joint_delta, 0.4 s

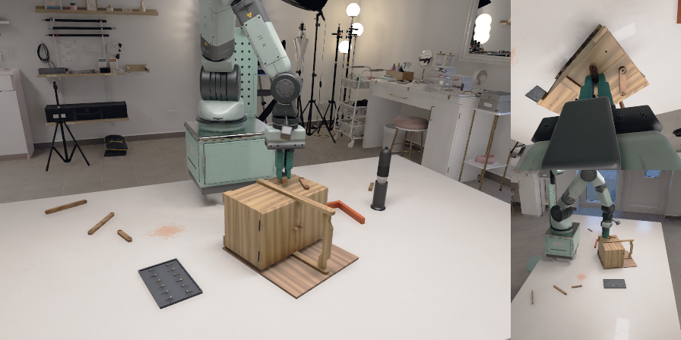R joints 26 30 44 137 -46 29 -109, 318 42 188, 1 0 -100, 23 97 0, 12. Camera 1160 -374 549, -87 35 -35, 37 93 2

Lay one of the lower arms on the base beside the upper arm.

R483511479500479488517494
